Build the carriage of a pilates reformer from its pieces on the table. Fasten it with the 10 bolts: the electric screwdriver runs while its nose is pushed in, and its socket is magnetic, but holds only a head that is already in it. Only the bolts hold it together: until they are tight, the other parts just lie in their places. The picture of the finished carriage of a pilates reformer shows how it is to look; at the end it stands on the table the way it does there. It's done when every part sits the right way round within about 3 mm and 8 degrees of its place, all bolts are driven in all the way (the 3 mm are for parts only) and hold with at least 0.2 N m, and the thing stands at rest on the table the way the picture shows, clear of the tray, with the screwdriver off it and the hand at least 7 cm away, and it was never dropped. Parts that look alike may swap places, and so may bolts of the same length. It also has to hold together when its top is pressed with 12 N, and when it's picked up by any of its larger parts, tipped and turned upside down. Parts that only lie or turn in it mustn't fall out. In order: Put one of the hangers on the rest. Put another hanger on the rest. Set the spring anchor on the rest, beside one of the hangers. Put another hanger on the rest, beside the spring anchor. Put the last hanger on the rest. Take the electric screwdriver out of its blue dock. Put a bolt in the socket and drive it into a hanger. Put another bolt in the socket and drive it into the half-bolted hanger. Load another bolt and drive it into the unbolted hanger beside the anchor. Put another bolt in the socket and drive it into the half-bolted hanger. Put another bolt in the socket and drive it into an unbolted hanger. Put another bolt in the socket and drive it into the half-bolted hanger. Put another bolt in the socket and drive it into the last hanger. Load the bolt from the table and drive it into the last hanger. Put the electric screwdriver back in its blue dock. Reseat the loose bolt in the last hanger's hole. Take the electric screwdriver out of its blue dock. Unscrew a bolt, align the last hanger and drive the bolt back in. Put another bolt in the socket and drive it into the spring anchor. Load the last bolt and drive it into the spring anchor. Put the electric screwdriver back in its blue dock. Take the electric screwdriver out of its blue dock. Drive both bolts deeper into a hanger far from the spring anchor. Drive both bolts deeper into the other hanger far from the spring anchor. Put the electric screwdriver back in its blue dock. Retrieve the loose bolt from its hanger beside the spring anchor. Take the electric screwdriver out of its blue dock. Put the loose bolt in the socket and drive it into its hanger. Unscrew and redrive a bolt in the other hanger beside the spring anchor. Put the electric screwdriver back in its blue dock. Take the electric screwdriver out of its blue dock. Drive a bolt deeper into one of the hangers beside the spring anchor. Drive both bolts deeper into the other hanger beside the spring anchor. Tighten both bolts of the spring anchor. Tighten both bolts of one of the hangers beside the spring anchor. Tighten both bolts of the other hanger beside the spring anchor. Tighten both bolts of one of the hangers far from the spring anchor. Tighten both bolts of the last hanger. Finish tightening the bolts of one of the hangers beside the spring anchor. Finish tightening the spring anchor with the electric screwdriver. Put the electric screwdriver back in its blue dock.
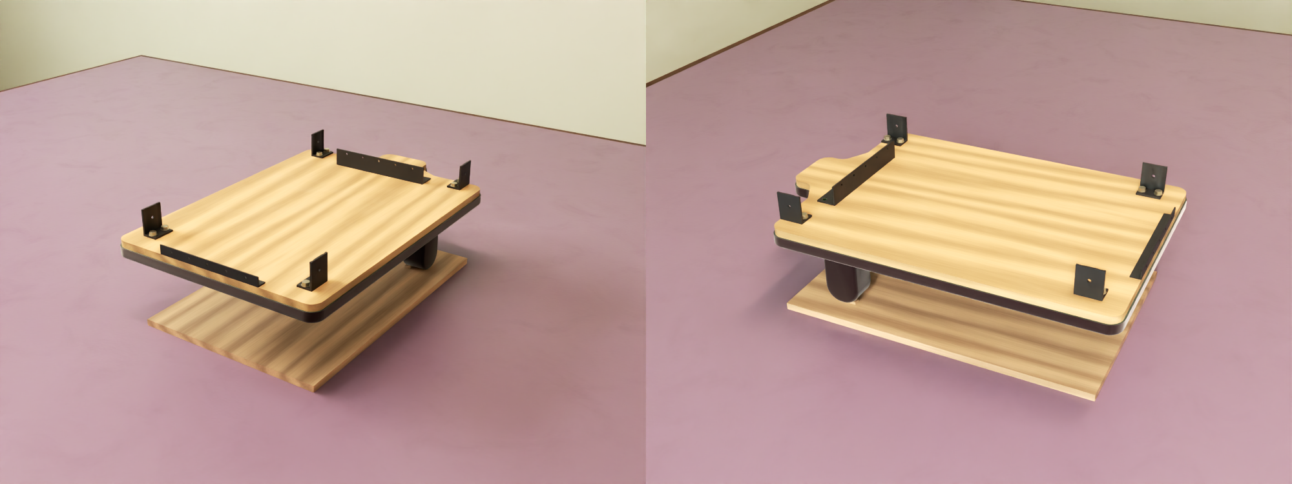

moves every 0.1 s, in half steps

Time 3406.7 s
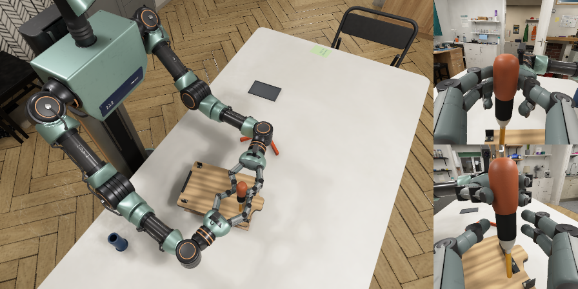C556 R509719345566502575575499434044t500469646i512530647m488530647e407711350 L511708347464497407407500536027t500522644i512478646m488478646e469708451

hold
Lm500526489
hold
hold
